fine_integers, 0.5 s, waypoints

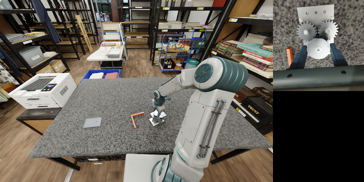R 462 3 130, 0 -1 -100, -89 -46 1, 49. Base. Camera 8 153 764, 75 2 -66, 3 -100 0
46169,292,13005,26751,-16280,107,4871,0,0,0

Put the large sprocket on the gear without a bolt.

46168,314,12521,26752,-16277,114,3864,1,-1,4
